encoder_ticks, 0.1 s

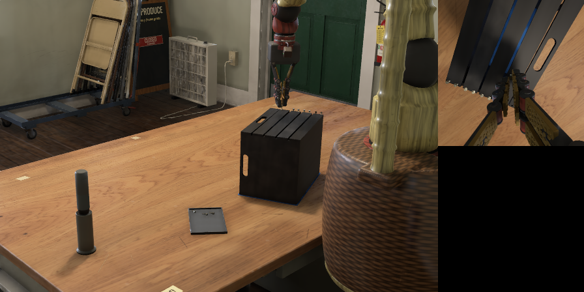R joints 20 15 34 89 1 42 20, 560 -185 250, -1 1 -100, 64 77 0, 5. Torso joints 311. Base. Camera -643 1264 778, 67 -66 -34, -70 -72 1
2271,2219,2438,3064,2057,2521,2272,5,311,0,0,2048

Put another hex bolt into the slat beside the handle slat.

2305,2267,2421,3009,2054,2540,2167,0,311,0,0,2048
